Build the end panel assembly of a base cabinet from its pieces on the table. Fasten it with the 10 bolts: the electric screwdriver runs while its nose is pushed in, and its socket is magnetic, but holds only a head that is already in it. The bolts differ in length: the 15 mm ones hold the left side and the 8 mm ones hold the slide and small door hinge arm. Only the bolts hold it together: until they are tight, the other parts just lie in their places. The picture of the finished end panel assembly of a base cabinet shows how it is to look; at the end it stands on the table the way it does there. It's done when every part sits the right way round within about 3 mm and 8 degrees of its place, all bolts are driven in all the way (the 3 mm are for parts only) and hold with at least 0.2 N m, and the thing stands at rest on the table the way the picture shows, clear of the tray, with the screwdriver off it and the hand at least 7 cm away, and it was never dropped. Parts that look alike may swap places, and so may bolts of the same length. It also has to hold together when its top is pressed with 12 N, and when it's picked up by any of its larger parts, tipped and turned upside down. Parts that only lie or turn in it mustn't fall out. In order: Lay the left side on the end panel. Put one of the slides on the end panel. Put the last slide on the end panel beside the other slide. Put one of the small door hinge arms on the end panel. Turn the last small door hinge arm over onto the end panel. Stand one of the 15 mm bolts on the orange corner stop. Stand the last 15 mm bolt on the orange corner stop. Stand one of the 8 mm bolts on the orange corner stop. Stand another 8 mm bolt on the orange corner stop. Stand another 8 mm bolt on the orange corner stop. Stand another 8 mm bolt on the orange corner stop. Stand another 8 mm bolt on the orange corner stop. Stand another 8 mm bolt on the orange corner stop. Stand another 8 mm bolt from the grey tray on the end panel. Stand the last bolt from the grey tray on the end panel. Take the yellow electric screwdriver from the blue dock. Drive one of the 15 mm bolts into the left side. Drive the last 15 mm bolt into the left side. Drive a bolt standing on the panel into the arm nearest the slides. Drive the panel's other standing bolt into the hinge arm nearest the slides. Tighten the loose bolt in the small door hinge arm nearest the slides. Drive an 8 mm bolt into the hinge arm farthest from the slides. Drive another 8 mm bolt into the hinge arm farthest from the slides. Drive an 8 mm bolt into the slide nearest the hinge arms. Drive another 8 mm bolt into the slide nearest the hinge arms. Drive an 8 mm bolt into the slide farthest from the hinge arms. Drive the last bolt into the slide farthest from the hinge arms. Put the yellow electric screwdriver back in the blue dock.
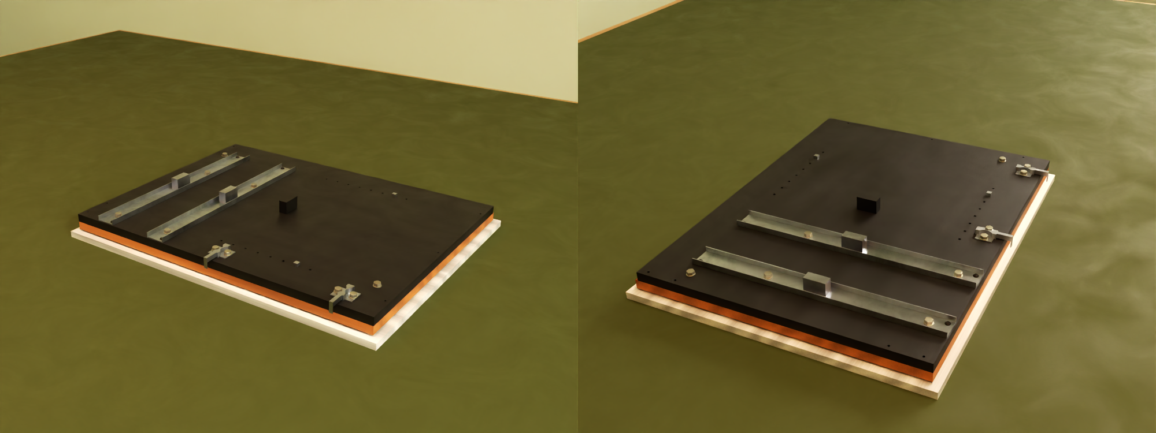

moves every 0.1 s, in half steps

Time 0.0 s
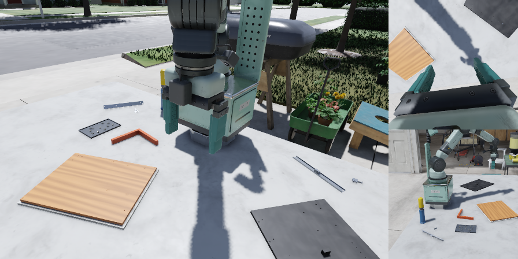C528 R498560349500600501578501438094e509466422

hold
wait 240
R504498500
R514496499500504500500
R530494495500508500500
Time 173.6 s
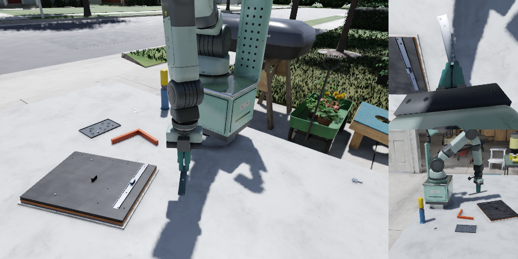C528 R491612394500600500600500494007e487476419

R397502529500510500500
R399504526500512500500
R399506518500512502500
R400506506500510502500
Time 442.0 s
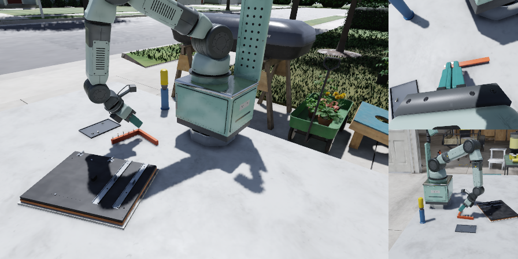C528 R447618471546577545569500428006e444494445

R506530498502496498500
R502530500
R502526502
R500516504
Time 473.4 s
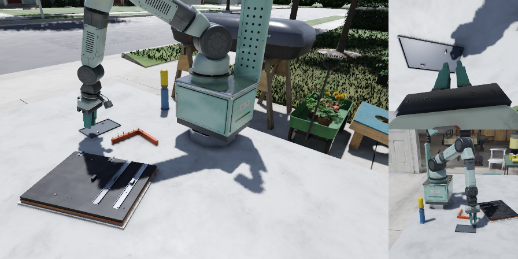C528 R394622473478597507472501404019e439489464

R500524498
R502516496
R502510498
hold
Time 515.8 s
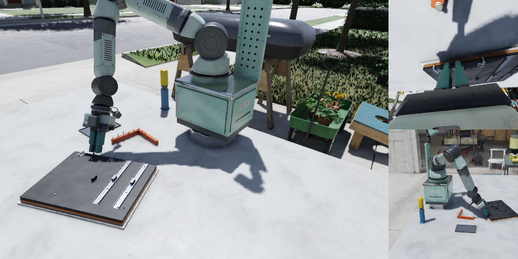C528 R415623429488587452597500476013e433498490

R495466514504504500500
R495464528510508498506
R494464546514512497500
R491468564518516493500
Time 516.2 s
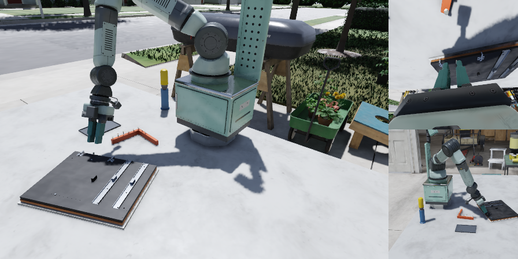C528 R414615435487590459596501471019e438489491

R485476579525520487500
R480482589527522479500
R476486597529526471500
R478492597530526463500
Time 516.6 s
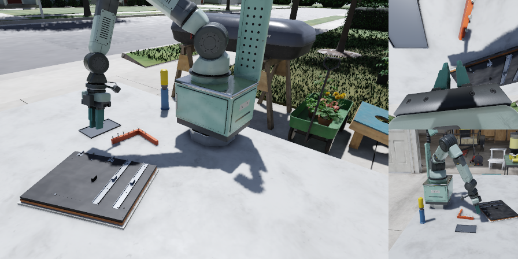C528 R410611454495598478589494455019e442482494

R478498595534524461500
R480504593538522460500
R482506589544520460500
R484510585548518462500
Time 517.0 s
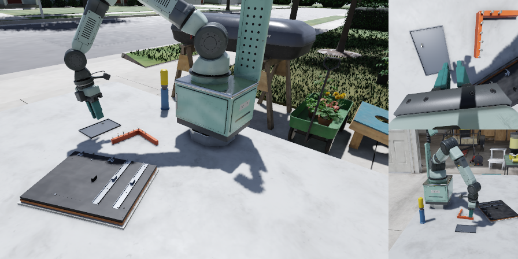C528 R405611474523597504576485437019e438489491

R485514579552516466500
R485518573551514468500
R487520565549510472500
R490522556543508476500
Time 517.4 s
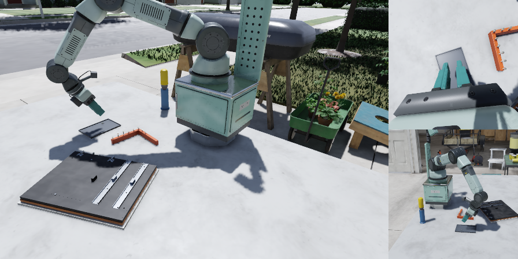C528 R402614490546582533566493425019e429505482

R494524542533506481500
R497528526521504489500
R497532512510500494500
R498534502
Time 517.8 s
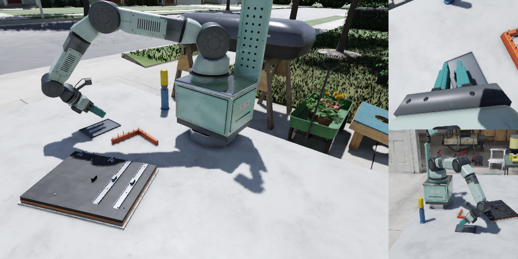C528 R401620496555570545563499423019e426520477

R498528500
R498522500
R498516500
R500510500
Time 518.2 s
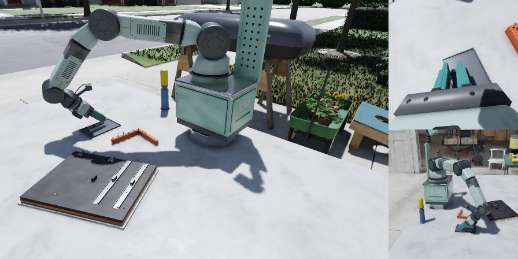C528 R401624496555570545564500423019e425524477

hold
hold
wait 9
R500500500500500500497
hold
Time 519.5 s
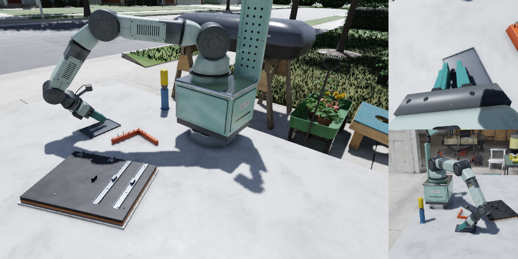C528 R401625496555570545564500423019e425525477

hold
R500500500500500500497
hold
R500500500500500500497
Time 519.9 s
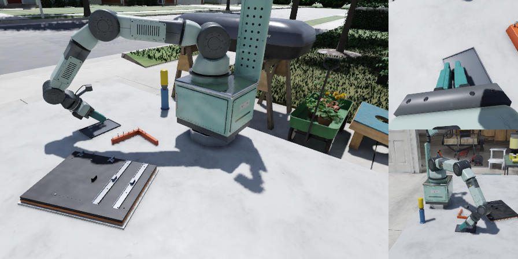C528 R401625496555570545564500423010e425525477

hold
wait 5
R500502500
R500506502500502500500
R500508502
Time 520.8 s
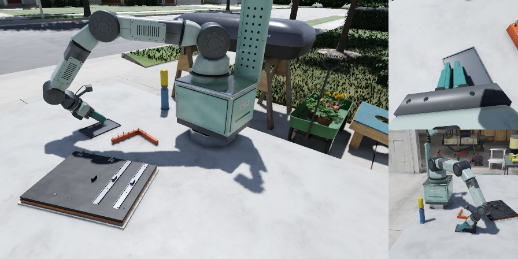C528 R401626496555570545563500423010e425525477

R500508502500502500500
R500508500500502500500
R500506500
R500504500
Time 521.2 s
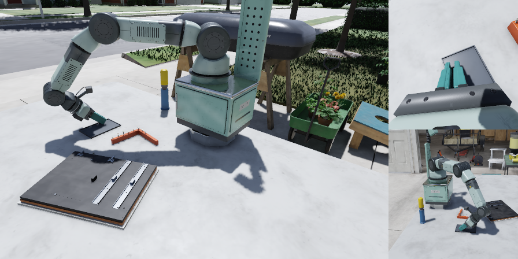C528 R401627497556570544562500422010e425527477

hold
R500504500
hold
R500504500
R500500500
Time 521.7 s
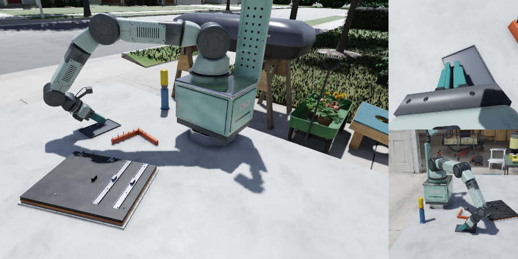C528 R401627497556570544562500422010e425528477

hold
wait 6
R500500500500500500497
hold
hold
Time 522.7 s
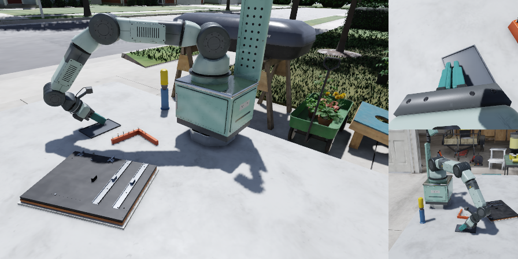C528 R401627497556570544562500422006e425527477

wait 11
R500492498
R498482498
R496466496
R498454494496498502500
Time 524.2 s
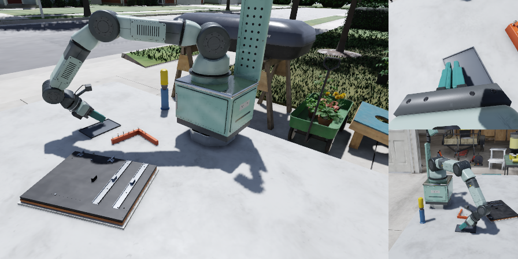C528 R401624496556570544562500422006e425524477

R503446486488496505500
R509448474480492509500
R514462455469486515500
R519474435459482520500
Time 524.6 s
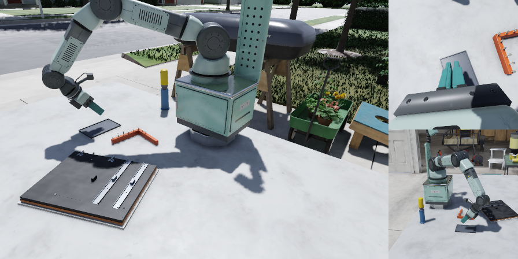C528 R402614492550578538566495425006e429506479

R526480419453478526500
R530482407451472530500
R530488405456470534500
R528494405462470538500
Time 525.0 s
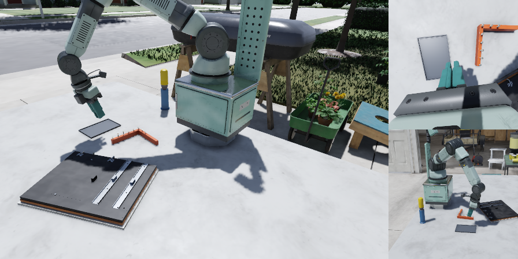C528 R408610472523596513583488445006e438487484

R530500403470468543500
R530502403476466545500
R532508399476468541500
R532514399473474533500
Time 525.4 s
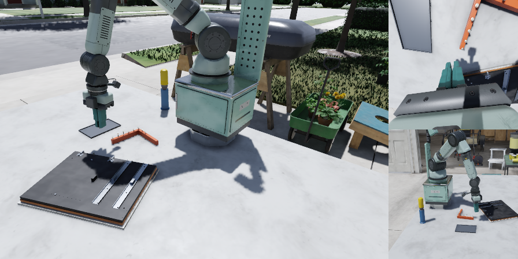C528 R415611451491599495594507468006e446477471

R532516401463480522500
R528514415458488508500
R521518431458494498500e460538550
R512524448460498492500
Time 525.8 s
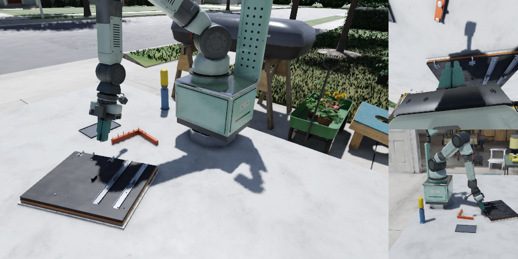C528 R421614434483594470596509475006e444481468

R505528468470500493500
R499530484482500495500
R498530492
R498526498496500500500
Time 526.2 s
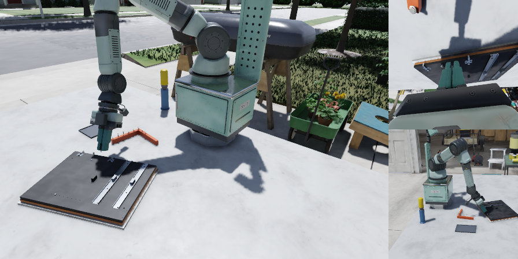C528 R422621427488587453597500475006e436491476

R498520498498500500500
R498514500
R498508500
hold
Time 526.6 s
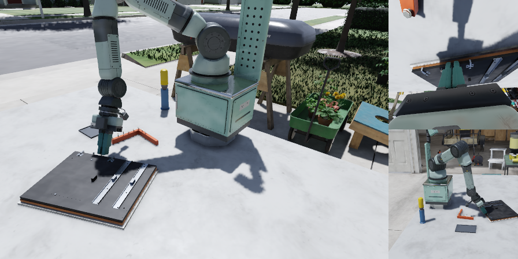C528 R422624427488587452597500475006e435494475

hold
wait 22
R502500500
R502502502500498500500
hold
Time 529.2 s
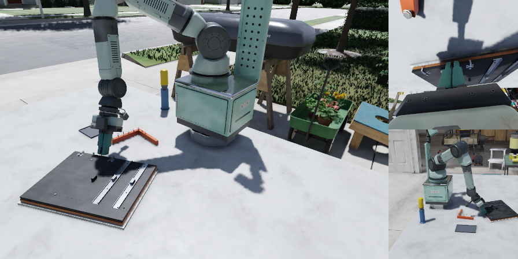C528 R422624427488587452597500476006e434494476

R500502500
R500504498
hold
R500502500
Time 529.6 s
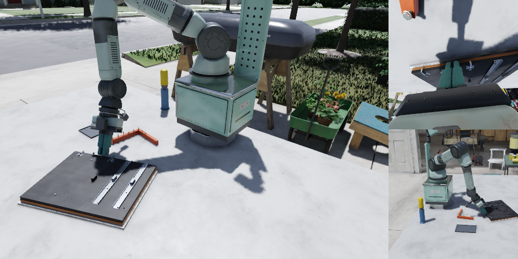C528 R422625427488587452597500476006e434495475

R500502500
R500500500
hold
hold
hold
hold
hold
R500500500500500500507
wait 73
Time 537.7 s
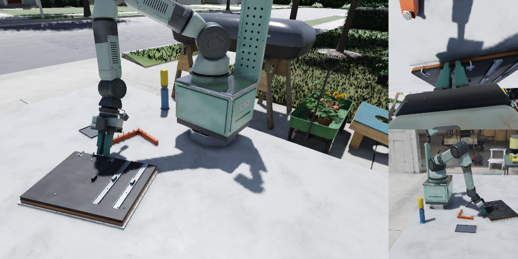C528 R422625427488587452597500476013e434495475

R500496500
R500490500
R500482500
R502472504502500500500
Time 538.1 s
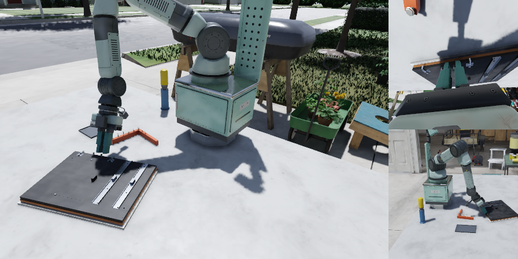C528 R422622427488587452597500476013e435493476

R504458510504500500500
R507448522508498502500
R512440539516496505500
R520436553522496505540
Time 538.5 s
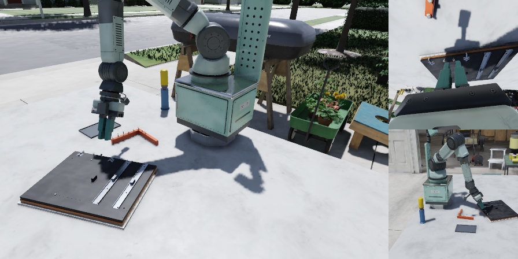C528 R424610434486591460597505478013e442481478

R527434569528494505540
R531438579528494503540
R534442584526498501536
R534444588522500499500
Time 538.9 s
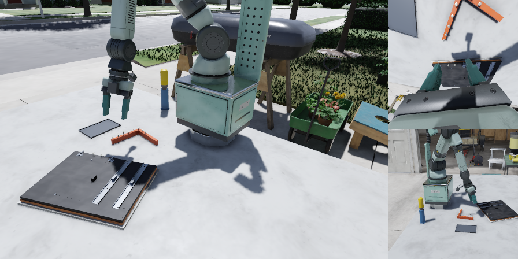C528 R431596451485596478598511482066e458464480

R532446587518502497500
R526448585516504495500
R520448587512508495500
R514448589510512494500
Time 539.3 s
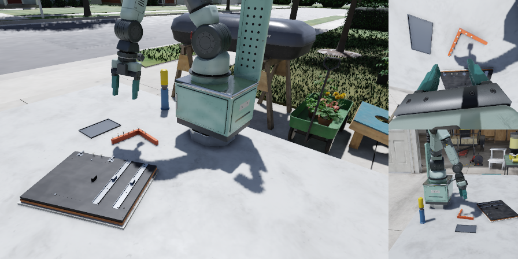C528 R436584470487599489597510479066e473456498

R512450593510514494500
R510452597512514495500
R508456594514514495500
R510460593516514495500
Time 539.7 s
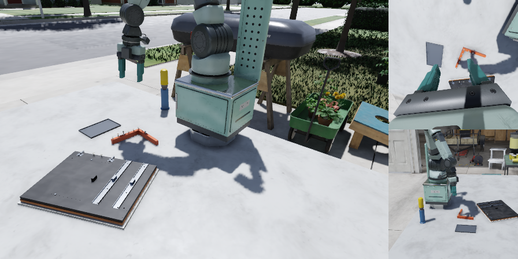C528 R438575488490599498595509471066e489451505

R516464593518514493500
R520470595516516491500
R526478597514520491500
R532486597512526491500
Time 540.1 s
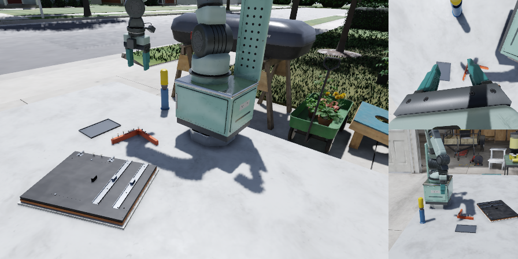C528 R443568511498599511590507458066e497448503

R538496594508530492500
R544506590502534494500e513504527
R552512592500538494500
R558516587498536494500
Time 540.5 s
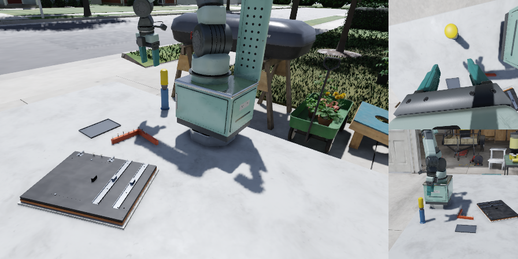C528 R454570530506599512577503436066e500449508

R561520573498534494500
R558528557498530496500
R546534540498522496500
R533540523498514498500e494518542
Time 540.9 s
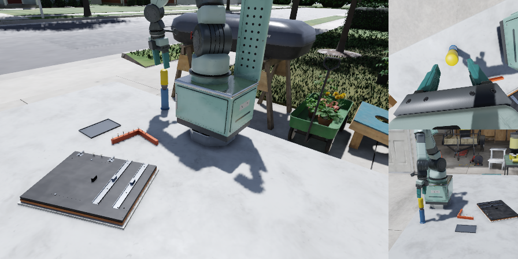C528 R465576541511599508563499422066e501451515

R518548511500508498500
R504548502
R500544502
R500538502
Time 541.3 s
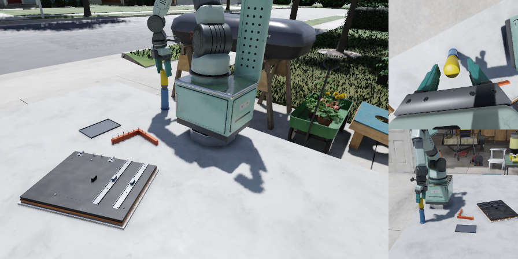C528 R466587542512599508561499421066e496456524

R500526500
R500514500
R500506500
hold
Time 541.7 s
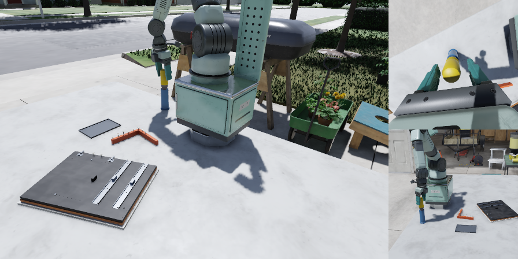C528 R466589542512599508561499421066e493458526

hold
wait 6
R500504502
R500506502
R500512502
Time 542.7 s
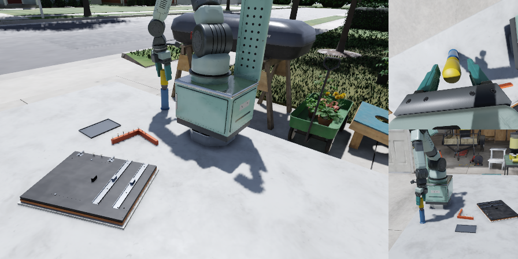C528 R466590543512599508561499421066e493458526

R500518502
R500522504
R500522504
R500518502
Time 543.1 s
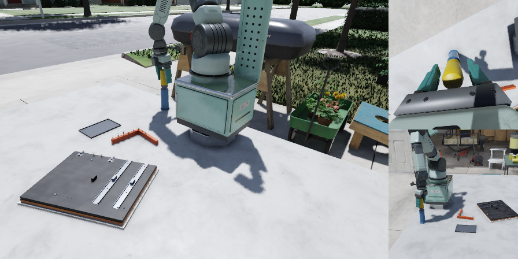C528 R466594543512599508561499421066e489461529

R500514502500500500460
R502506502500500500460
R500502500500500500460
R500500500500500500460
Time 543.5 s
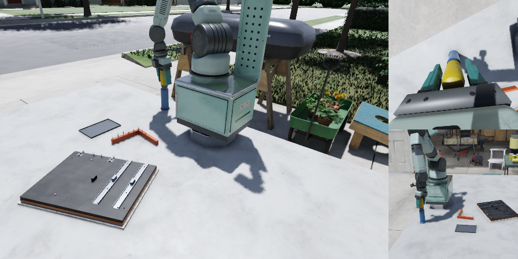C528 R466596544512599508561499421049e488462530

R500500500500500500460
R500500500500500500490
R500500500500500500490
R500500500500500500490
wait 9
Re467494467
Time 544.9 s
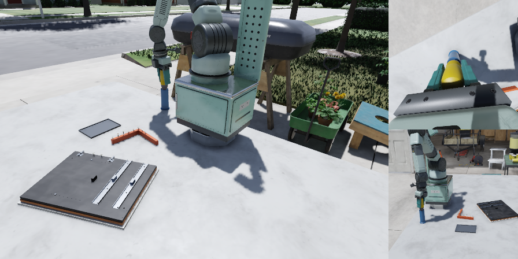C528 R466596544511599508561499421040e488462530

hold
hold
hold
R502494500
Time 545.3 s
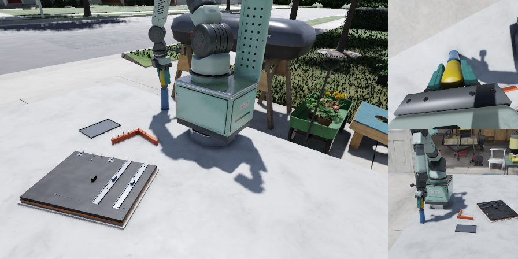C528 R466596544511599508561499421040e484461526

R502484500
R500466500
R498450500
R496436500
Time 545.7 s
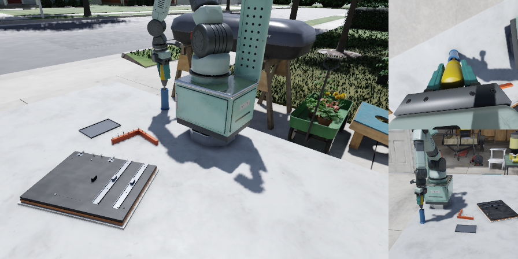C528 R466588543512599508561499421040e490458523

R500432498
R502434498
R500432500
R496434500
